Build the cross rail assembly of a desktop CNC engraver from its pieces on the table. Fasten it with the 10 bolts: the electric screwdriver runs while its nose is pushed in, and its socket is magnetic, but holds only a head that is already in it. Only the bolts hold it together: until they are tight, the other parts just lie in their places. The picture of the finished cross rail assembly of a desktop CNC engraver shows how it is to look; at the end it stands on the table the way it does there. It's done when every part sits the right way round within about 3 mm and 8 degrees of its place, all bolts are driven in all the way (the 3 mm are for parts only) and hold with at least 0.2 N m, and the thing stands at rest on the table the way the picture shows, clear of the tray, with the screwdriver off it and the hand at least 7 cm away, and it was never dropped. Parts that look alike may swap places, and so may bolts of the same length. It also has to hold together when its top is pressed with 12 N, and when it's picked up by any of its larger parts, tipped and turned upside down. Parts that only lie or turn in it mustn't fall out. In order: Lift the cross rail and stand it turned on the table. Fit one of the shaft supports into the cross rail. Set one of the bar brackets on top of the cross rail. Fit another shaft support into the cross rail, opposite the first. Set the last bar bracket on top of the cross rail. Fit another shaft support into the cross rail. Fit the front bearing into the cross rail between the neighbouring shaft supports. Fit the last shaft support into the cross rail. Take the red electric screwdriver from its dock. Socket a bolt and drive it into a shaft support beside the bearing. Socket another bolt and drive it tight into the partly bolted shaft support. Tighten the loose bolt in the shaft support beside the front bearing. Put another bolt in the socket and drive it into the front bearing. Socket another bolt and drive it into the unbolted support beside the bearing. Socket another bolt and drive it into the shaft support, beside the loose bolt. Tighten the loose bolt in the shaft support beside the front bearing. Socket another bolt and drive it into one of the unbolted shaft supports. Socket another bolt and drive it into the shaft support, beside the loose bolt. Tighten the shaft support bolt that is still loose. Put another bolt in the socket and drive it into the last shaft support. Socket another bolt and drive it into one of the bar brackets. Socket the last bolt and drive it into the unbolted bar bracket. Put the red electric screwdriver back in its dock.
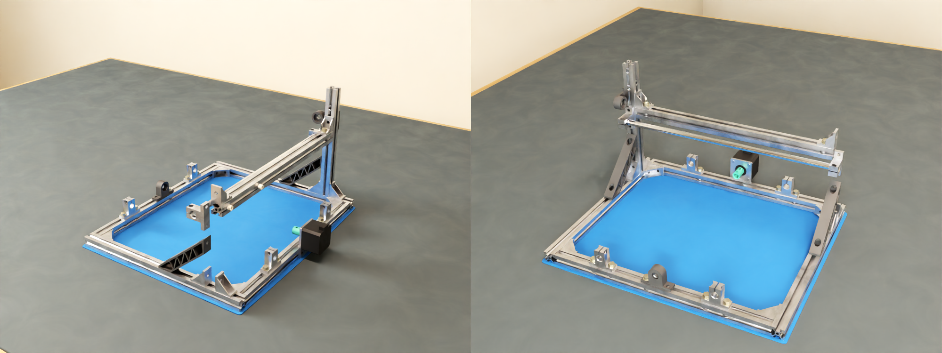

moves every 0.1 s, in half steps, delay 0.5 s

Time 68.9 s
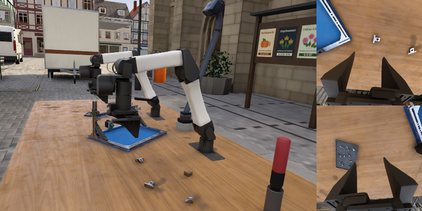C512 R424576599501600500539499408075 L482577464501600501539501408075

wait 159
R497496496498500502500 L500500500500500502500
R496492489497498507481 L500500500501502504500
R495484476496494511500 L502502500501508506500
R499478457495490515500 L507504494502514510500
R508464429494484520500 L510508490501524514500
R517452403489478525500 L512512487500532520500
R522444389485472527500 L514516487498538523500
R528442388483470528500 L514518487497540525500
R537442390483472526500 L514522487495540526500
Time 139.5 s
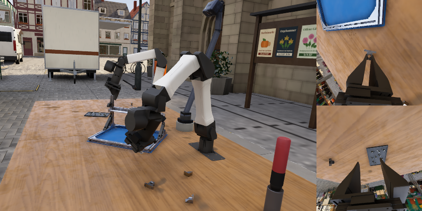C512 R433576633463593497500497400056 L487592466460585535570553452013

L490496510481534526500
L488496511481534526500
L488496511480534524500
L488496511480536524500
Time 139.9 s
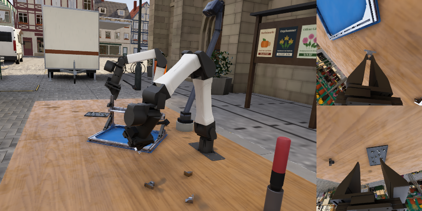C512 R433576633463593497500497400056 L485592467456583535551555434013

L488498513482536524500
L489498515482534524500
L489500515483534526500
L487500515483536526500
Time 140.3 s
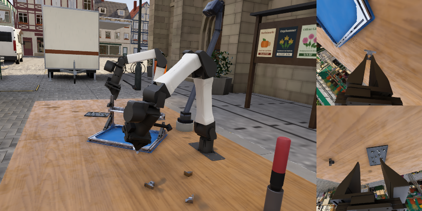C512 R433576633463593497500497400056 L484592468452581535530552420013

L485500517483536526500
L484500520482536524500
L484502522483534526500
L484502522483534526500
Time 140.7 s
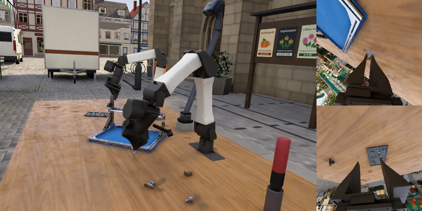C512 R433576633463593497500497400056 L482593469449578536507545411013

L486500519481534526500
L486498519481536526500
L486498519481536526500
L484498522483534526500
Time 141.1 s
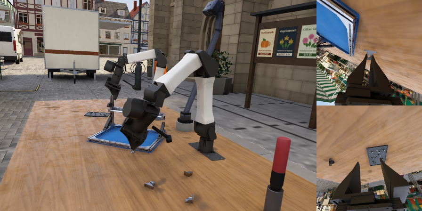C512 R433576633463593497500497400056 L480594472447575539483535408013

L484500522483532526500
L486508521486530521500
L489520518489524517500
L493522514494518511500
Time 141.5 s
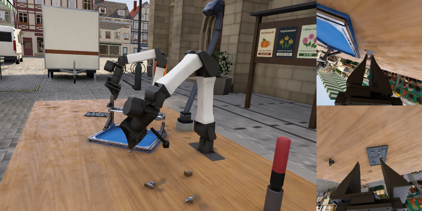C512 R433576633463593497500497400056 L478595474444572542461521411013

L496524511497512507500
L498522509
hold
hold
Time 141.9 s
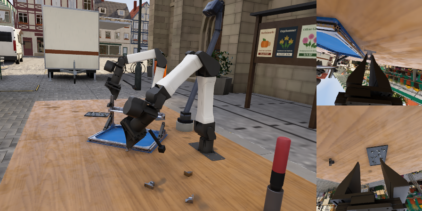C512 R433576633463593497500497400056 L476596477443569544445508417013

hold
hold
hold
hold
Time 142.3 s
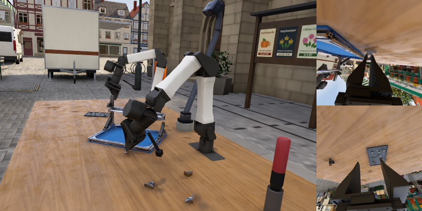C512 R433576633463593497500497400056 L475599477443569545441505419013

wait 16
L501506506
L501508504502500502500
L502512502
L504516501504498499500
L505514503504498499500
hold
hold
hold
L503506504500500500500
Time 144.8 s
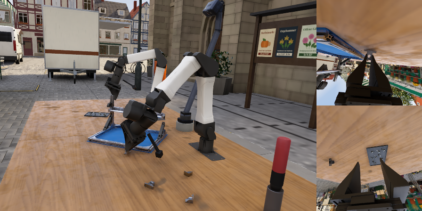C512 R433576633463593497500497400056 L475599477442568545442504419013

L501502504500502500521
hold
L502500502
hold
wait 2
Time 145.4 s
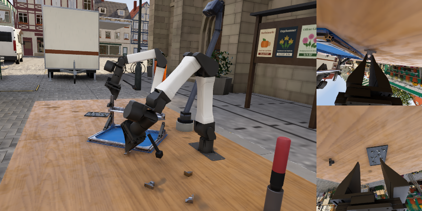C512 R433576633463593497500497400056 L475599477442568545442505419013

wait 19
L500498500498500500500
L500492498498500502500
L501486494
L507478493
L512470487498500502494
L512462479496498501500
L508464480495498497500
L502478491496500489500
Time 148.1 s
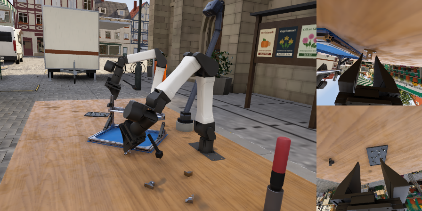C512 R433576633463593497500497400056 L475599477442568545442504419034

L498492498494500481500
L494498499491500473500
L491502506487500466500
L491502506482500463500
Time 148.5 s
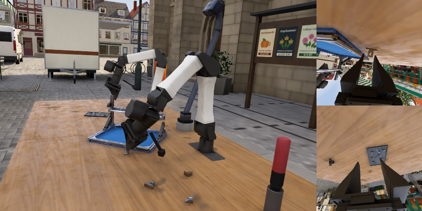C512 R433576634463593497500497400056 L477596476443569545442505419028

L493500506480500461500
L493496506476500462500
L495494505474502460500
L495494505472502463500
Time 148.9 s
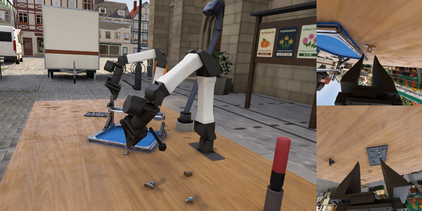C512 R433576633463593497500497400056 L477594475451576542443508418028

L495496505472504463500
L495498505470504465500
L495500505469506468500
L495502507467506470500
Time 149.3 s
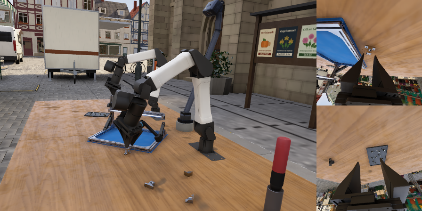C512 R433576634463593497500497400056 L476594476469590532445511417028

L495502507470506471500
L495500507475506477500
L495500503480504484500
hold
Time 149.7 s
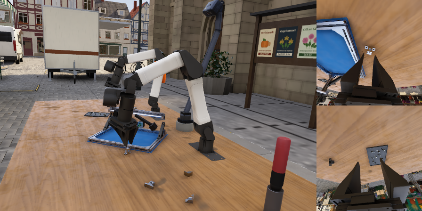C512 R433576633463593497500497400056 L476593477490598516445508417028

L496502501493502495500
hold
hold
hold
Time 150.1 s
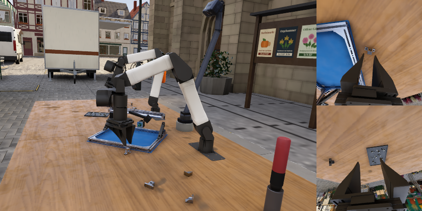C512 R433576633463593497500497400056 L475593478505600500443503418028

hold
hold
hold
hold
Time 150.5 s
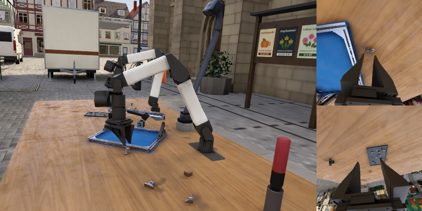C512 R433576634463593497500497400056 L475593478507600496442501418028

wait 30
L500510502
L502518502502502498500
L505530497501500496500
L509538496
L509544496503500495500
L509542496
L509536494
L507528496
L506520499501500496500
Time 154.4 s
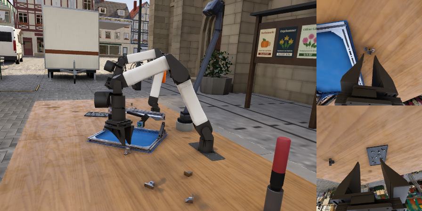C512 R433576634463593497500497400056 L475595477507600496443501418028

hold
hold
hold
L504510497502500498472
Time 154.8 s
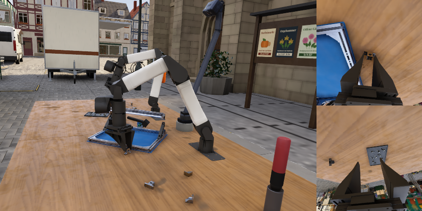C512 R433576633463593497500497400056 L476600477508600497442502418028

hold
hold
hold
hold
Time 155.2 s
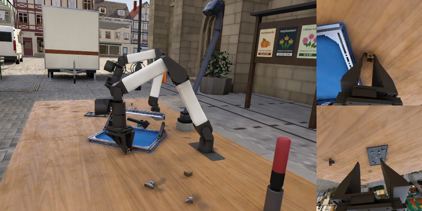C512 R433576633463593497500497400056 L476601477508600497443502418028

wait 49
L504508499
L502502500500500500500
L498496500
L496484501500500502500
L495472503501502504500
L489462508499506506500
L485454517500508508500
L480448531500514512500
L476444544499520515500
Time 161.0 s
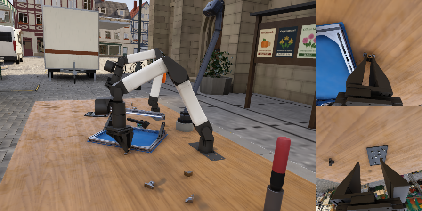C512 R433576633463593497500497400056 L476601477508600497442502418013

L473442560499528516500
L472442575500532518500
L475440589500536518500
L481438596500540518500
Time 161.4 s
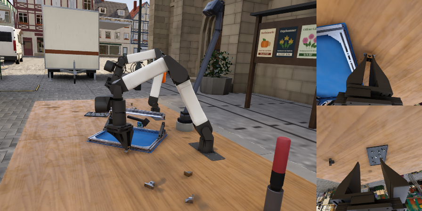C512 R433576633463593497500497400056 L476597478508600497441502419013

L488436602502542518500
L497436605502542518500
L501436604502542518500
L505434603502542518500
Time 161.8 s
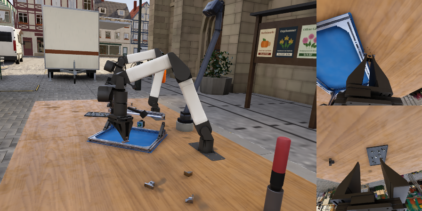C512 R433576633463593497500497400056 L471589489499600496429497430013

L508434602504542518500
L516434599504542518500
L522432598504542518500
L529430594504542518500
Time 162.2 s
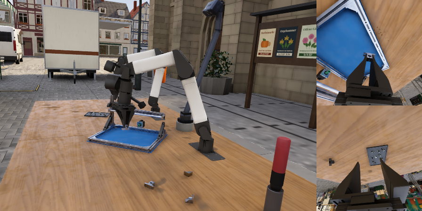C512 R433576634463593497500497400056 L470581506489599499415490449013

L537432591506542517500
L544438587506542517500
L553460579502540512500
L557490570499540504500
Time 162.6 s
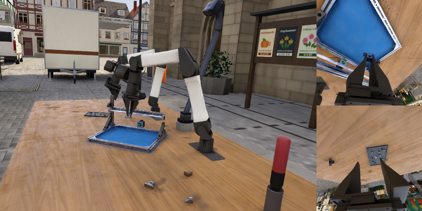C512 R433576634463593497500497400056 L471572523481598505406483470013

L560534553489536494500
L560574537481532486500
L561598520475528478500
L560608506472524475500
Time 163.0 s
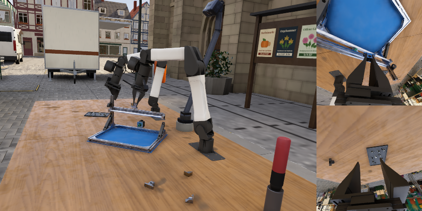C512 R433576634463593497500497400056 L478563539476596513403476493013

L556612495471520475500
L551608488473516477500
L536592489478512482500
L522574489483508487500
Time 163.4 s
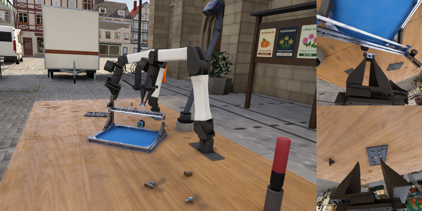C512 R433576633463593497500497400056 L488569548482598512403480515013

L511554494
L507540494
L505526497
hold
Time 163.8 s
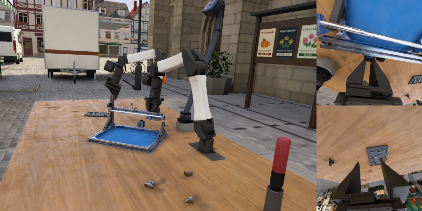C512 R433576633463593497500497400056 L497586547496600498404497527013

hold
hold
hold
hold
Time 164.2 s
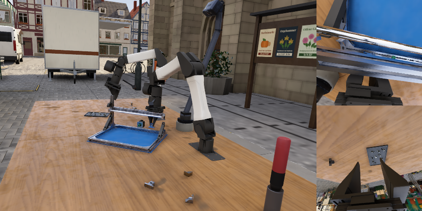C512 R433576634463593497500497400056 L498594546500600494404502528013

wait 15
L502512498497502496500
L502512500
L502512502499504494500
L500510502499502496500
hold
hold
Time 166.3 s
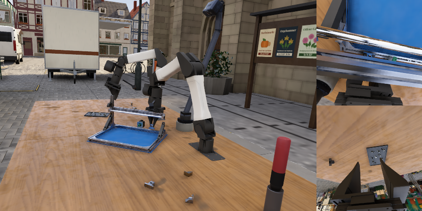C512 R433576633463593497500497400056 L498595546500600493404502528013

hold
hold
hold
hold
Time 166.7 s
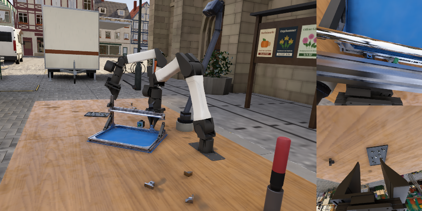C512 R433576634463593497500497400056 L499596546502600493404504529013

hold
hold
hold
hold
hold
hold
hold
hold
hold
hold
hold
L500508502498500498500
L500512500
L500512498497500496500
L502512500
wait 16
L500510500498500498519
L500504502
L498500500500500500500
L498500500
hold
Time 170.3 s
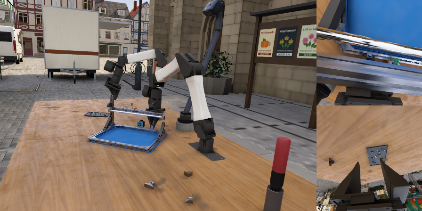C512 R433576634463593497500497400056 L499596546502600492404504529013

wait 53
L498496502
L498492502
L496482503502500502500
L497472505503500504500
L500458508
L500446508
L497440513506502507500
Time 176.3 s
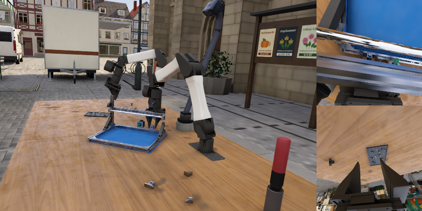C512 R433576634463593497500497400056 L499596546502600492404504529032

L493440518508504509500
L484440520513504512500
L471436520517502515500
L466422523523502522500
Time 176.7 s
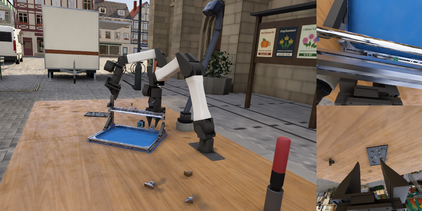C512 R433576634463593497500497400056 L499593546502600492404505529032

L466408521526504525500
L460400506526500527500
L454404487522496528500
L456430452515484523500
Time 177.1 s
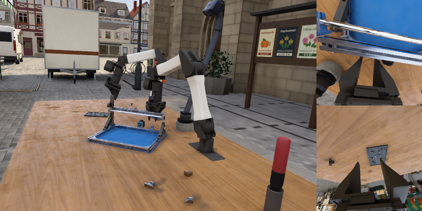C512 R433576634463593497500497400056 L498584548498600496405500530032

L459460420506474517500
L461488398500466510500
L467510386495462503500
L476526382491458498500
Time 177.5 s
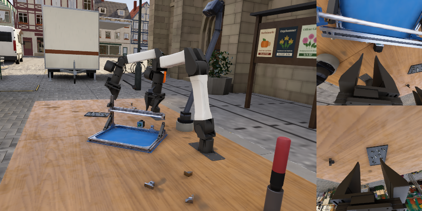C512 R433576634463593497500497400056 L492571551486599510406484530032

L484534381489458496500
L490534380491456494500
L492532379491456494500
L499530382491456494500
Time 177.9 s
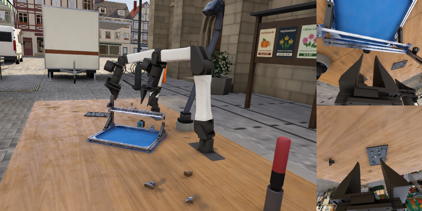C512 R433576634463593497500497400056 L485566539476597510404475515032

L507532382491456494500
L517534382491456494500
L525534383491456494500
L534532387492458491500
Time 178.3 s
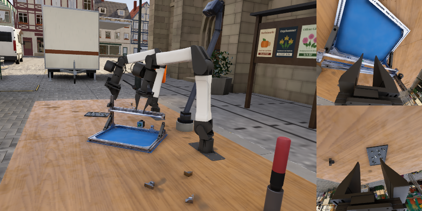C512 R433576634463593497500497400056 L482572519479598498402479493032

L542530394492458491500
L551528400492458491500
L562530404492456489508
L572532410493456487500
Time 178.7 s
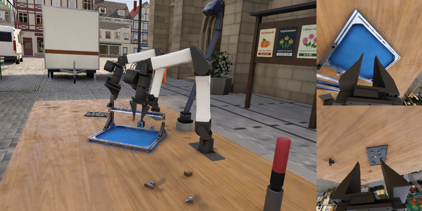C512 R433576634463593497500497400056 L483578499486598488406483469032

L577530415493458487500
L580528423495458487500
L587528427495458485500
L593528434495458485500
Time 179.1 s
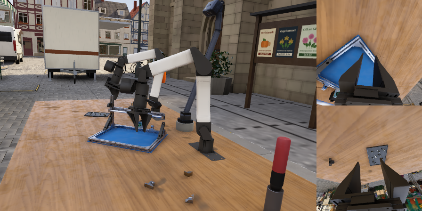C512 R433576634463593497500497400056 L490583481496598481415487448033

L597526444495458485500
L599526453497460484500
L598524462499462486500
L590520472500466488500
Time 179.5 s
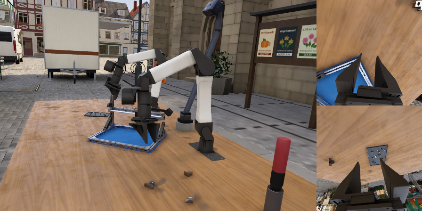C512 R433576634463593497500497400056 L503589467510597479430492429040

L576514481498474490500
L551510488498484492500
L529506492499490496500
hold
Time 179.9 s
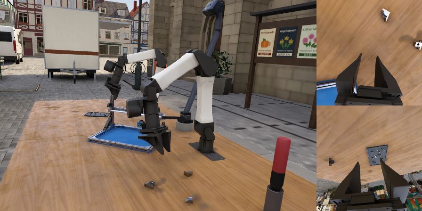C512 R433576634463593497500497400056 L519594458524595482448497415040

L507500496
hold
hold
hold
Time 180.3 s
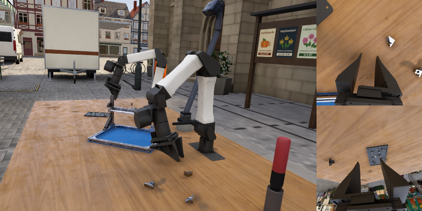C512 R433576633463593497500497400056 L530597455533593486460500408040

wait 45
L500500498498498502500
L496498499499498504496
L498498498498492509500
L500502498498486511500
L499504494497480517500
L498506492497474523500
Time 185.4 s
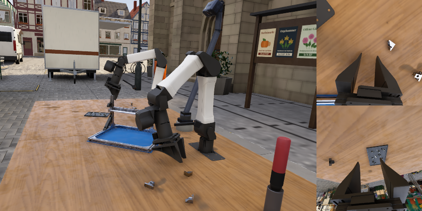C512 R433576634463593497500497400056 L531597455533593487461501408040

L500504490497468527500
L502504489496464529500
L502502489496464529500
L500502490496464529500
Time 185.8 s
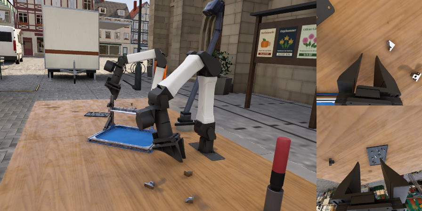C512 R433576634463593497500497400056 L531597455530595488467498406036

L498500488496464529500
L499500486496464531500
L501498485494464532500
L501498485494466530500
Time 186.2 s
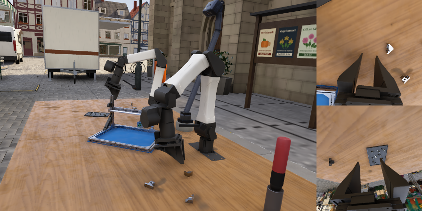C512 R433576634463593497500497400056 L530598452516598490486492401036

L499496484494466530500
L498494482494466530500
L500492482494464532500
L502494481494464532500
